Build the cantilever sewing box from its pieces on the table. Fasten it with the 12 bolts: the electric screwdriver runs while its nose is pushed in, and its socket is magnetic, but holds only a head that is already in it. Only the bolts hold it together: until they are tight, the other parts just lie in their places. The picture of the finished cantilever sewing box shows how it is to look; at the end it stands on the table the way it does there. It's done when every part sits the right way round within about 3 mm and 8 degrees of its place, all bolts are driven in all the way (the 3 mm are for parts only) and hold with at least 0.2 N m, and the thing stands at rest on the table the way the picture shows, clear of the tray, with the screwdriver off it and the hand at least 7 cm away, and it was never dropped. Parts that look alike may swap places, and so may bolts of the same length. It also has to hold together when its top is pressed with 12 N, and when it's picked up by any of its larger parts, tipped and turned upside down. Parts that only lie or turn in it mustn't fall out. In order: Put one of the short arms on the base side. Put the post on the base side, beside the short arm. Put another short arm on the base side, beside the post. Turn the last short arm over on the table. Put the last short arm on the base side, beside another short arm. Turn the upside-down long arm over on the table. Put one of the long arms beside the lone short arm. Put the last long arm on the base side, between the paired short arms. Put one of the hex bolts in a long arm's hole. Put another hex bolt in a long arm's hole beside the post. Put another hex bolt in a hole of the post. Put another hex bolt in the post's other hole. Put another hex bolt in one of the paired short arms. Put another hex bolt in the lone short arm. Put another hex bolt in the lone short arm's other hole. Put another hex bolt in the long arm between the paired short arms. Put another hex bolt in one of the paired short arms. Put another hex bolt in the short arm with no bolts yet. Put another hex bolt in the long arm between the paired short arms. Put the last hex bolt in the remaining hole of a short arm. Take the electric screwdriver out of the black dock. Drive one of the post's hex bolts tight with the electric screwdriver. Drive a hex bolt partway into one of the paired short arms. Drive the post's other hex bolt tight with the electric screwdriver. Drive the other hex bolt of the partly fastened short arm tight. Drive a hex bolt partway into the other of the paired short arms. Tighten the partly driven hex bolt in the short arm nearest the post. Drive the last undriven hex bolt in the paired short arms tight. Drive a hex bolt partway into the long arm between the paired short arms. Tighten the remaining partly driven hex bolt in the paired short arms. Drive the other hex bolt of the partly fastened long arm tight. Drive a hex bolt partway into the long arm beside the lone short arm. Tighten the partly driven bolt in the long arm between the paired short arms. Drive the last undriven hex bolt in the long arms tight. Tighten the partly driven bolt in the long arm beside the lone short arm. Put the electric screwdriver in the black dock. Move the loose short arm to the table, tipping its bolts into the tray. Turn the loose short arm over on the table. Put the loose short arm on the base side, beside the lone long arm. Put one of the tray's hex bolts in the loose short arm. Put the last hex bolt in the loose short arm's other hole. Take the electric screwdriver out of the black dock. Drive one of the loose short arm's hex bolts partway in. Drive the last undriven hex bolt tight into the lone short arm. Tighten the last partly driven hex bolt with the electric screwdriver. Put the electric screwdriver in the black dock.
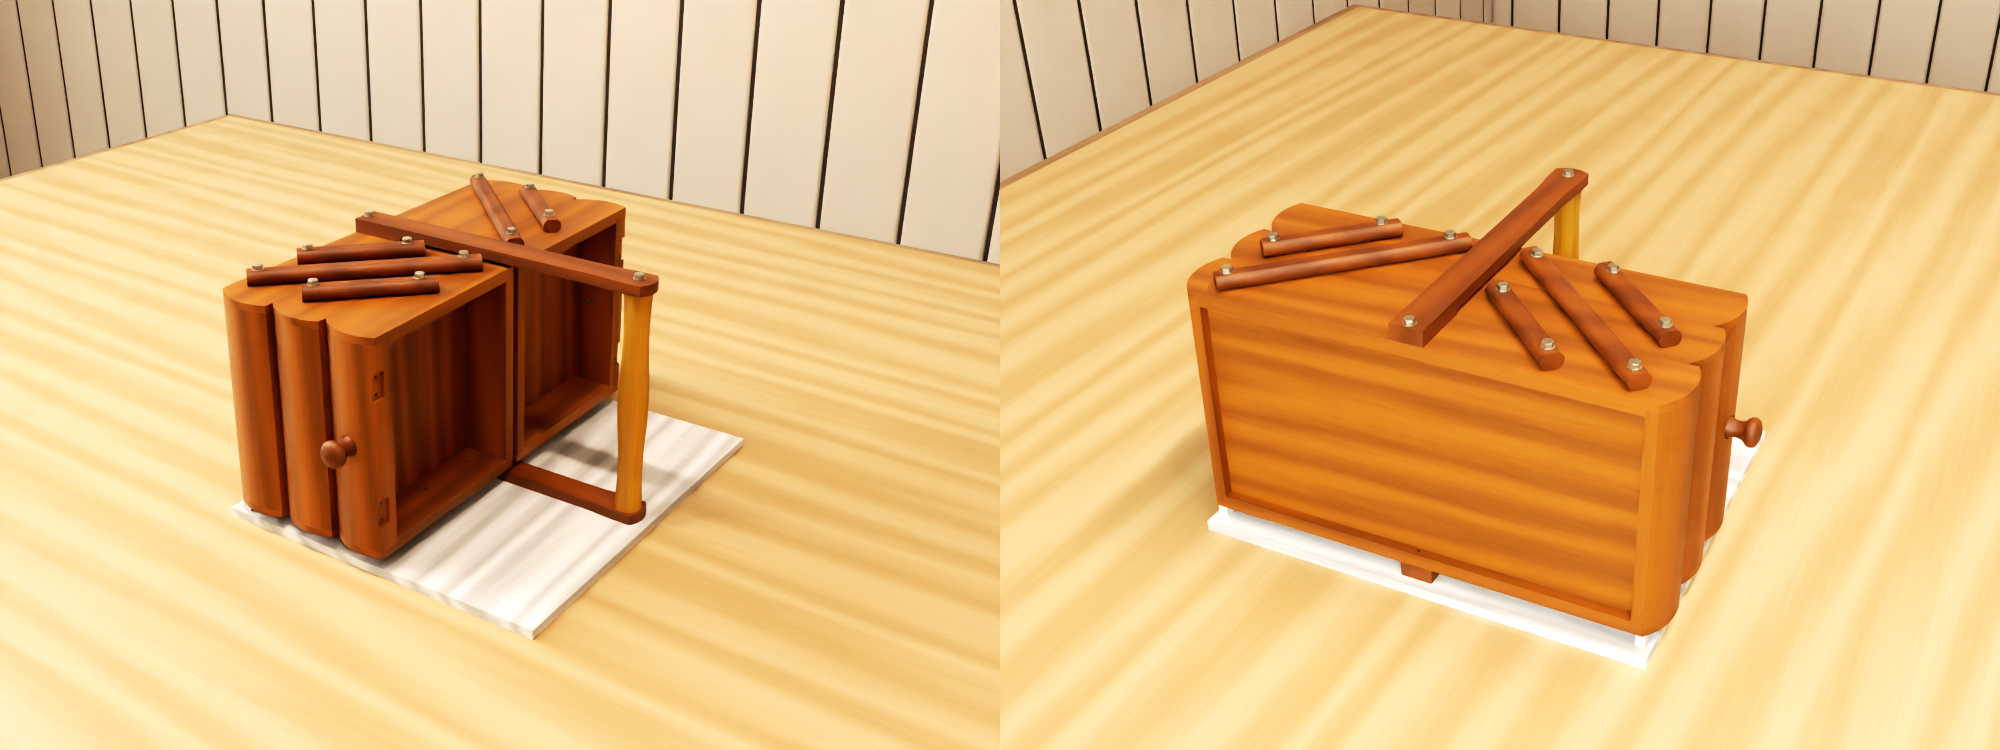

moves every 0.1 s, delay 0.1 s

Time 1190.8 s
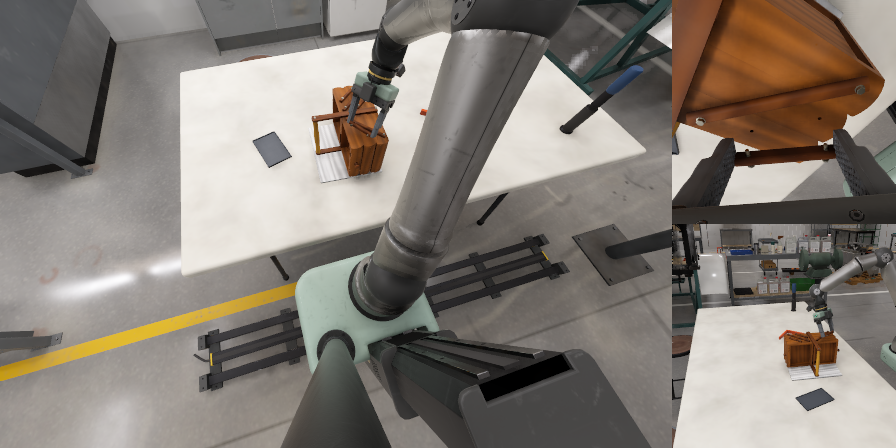C566 R519621384473591468576500435077e542527323

R500496499496500504500
R499498499497500502500
hold
hold
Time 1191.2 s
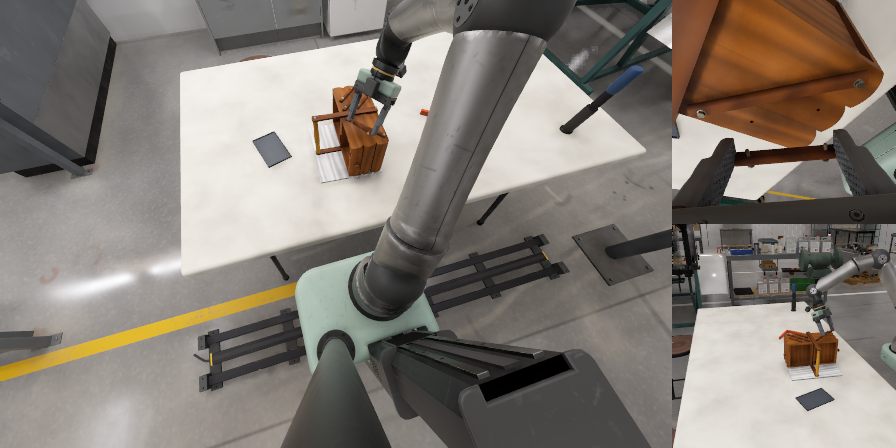C566 R519620384468587463576500435077e544528325

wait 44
R500499500
R499493501
R497486502
R489482504500501500500
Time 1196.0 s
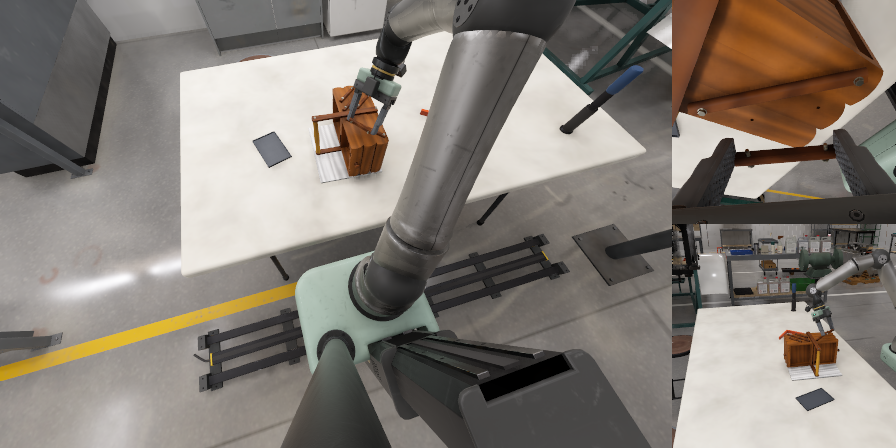C566 R518618384468587463576500435077e543528324

R480481505499502500500
R472484507500503500500
R468488507500503500500
R466493508500504500500
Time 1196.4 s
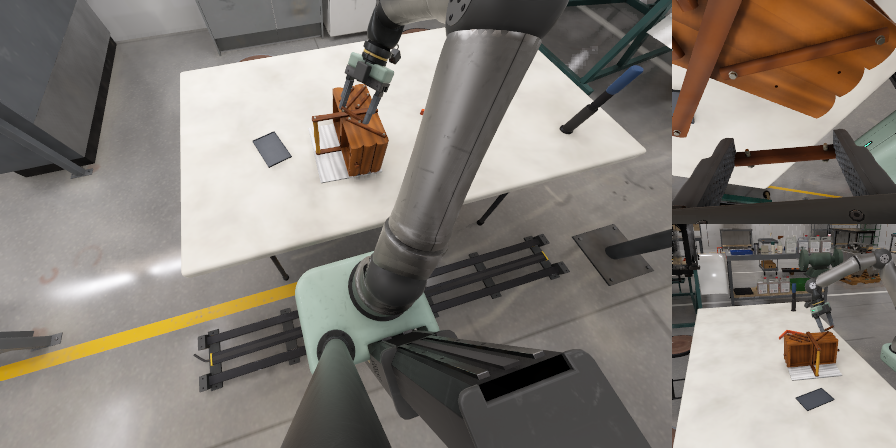C566 R507610387467587464573499432077e539527324

R466498508500504501500
R466502508500504501500
R466504508500504500500
R466506510500504500500
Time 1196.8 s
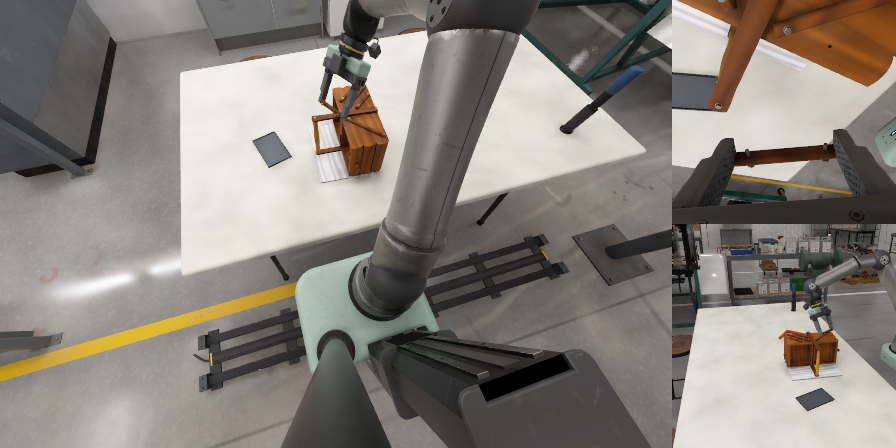C566 R494610390465587466569499428077e535530328

R467508510500504500500
R467510510501504500500
R467510509501503500500
R468512509500503500500
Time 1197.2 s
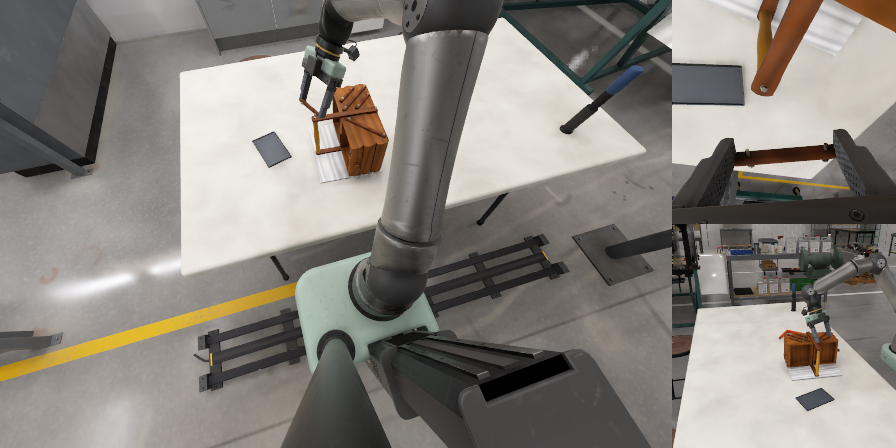C566 R477614395463587468565499424077e530534334

R469515508500504500500
R470516508501504501500
R470517508500503501500
R471519509500503500500
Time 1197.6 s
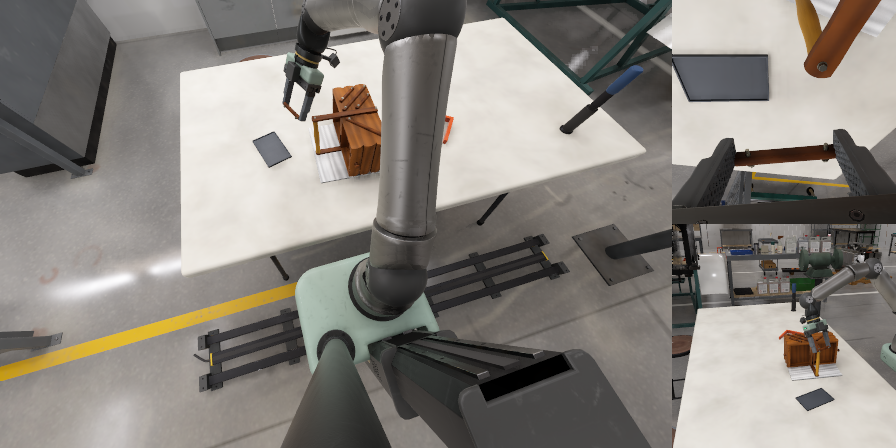C566 R465620398462587470561500421077e524539340

R472521508500504500500
R474522507
R475524508501503500500
R477525507501503500500
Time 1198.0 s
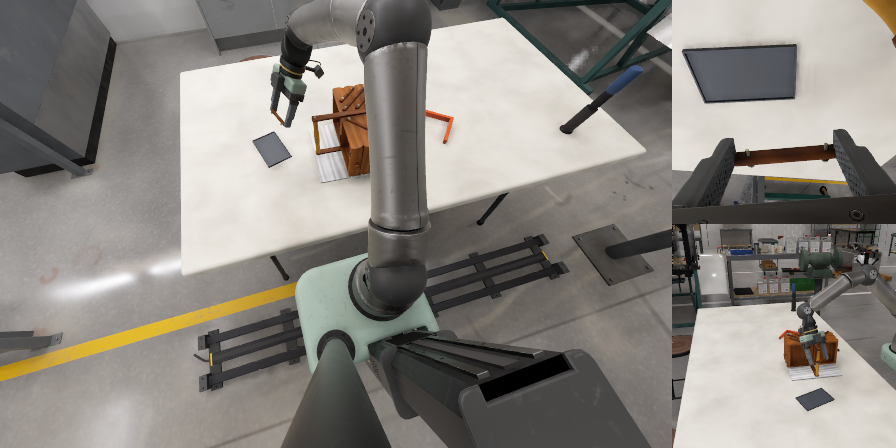C566 R453630401461587471558499418077e517546346

R479527505500503500500
R481530505
R483531504501502500500
R488531502
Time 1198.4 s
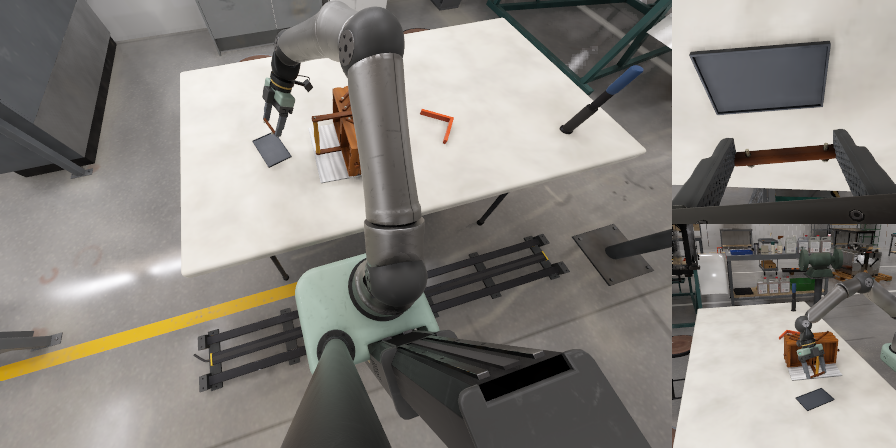C566 R444642403460587473555499416077e512554351

R492532501500501500500
R495530502
R496526501
R498520500
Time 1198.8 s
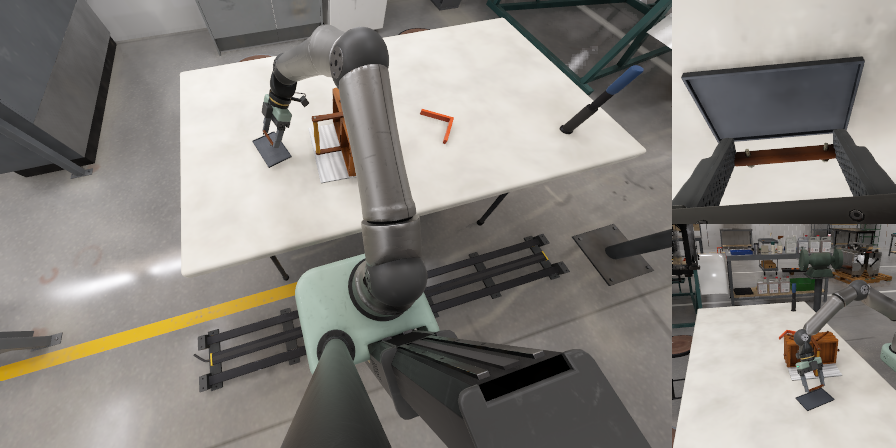C566 R441655404459587473554499416077e510562355

R499515501
R500508501
hold
hold
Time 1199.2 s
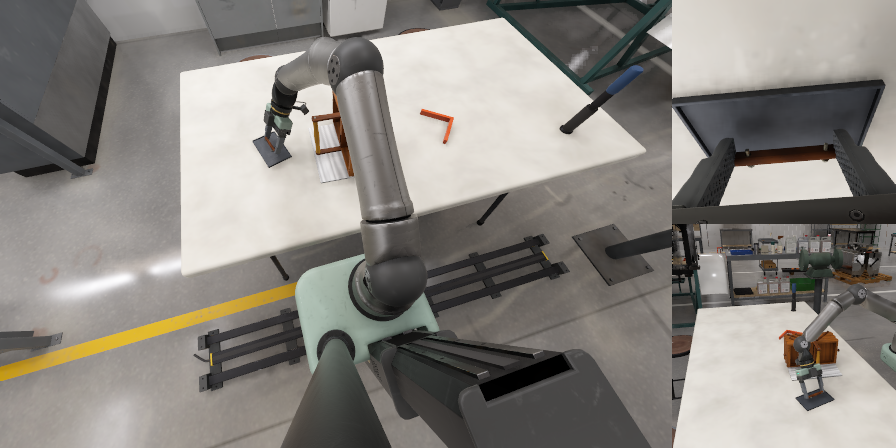C566 R440661404459587473554499416077e509564356

hold
hold
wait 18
R500500500502501498500
R500500500503501495500
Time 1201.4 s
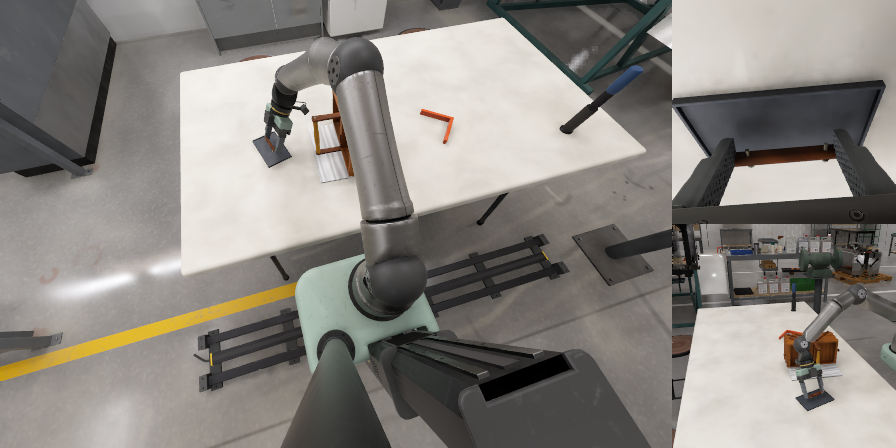C566 R440661404460588475553500415077e509564356

R500501500505500492500
R500502501507500489500
R500501501509500486500
R500501500510500484500
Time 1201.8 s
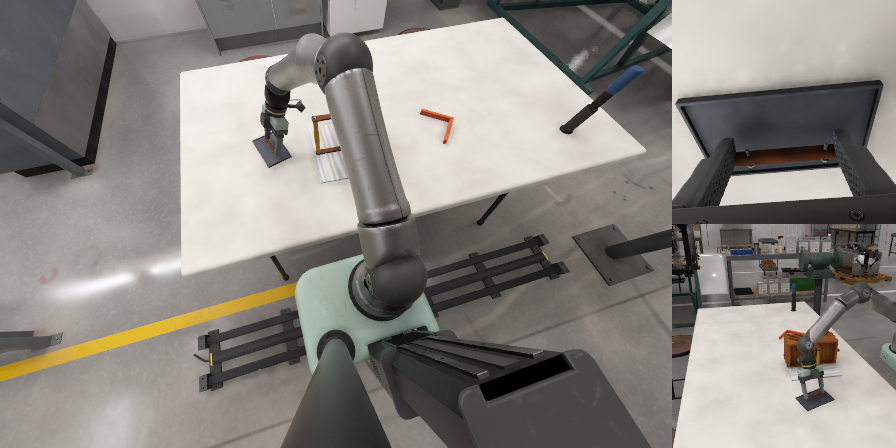C566 R440661405478596486553500415077e501560351

R500501500511500483500
R501500501511500482500
R501501501511500482500
R501501501511500482500
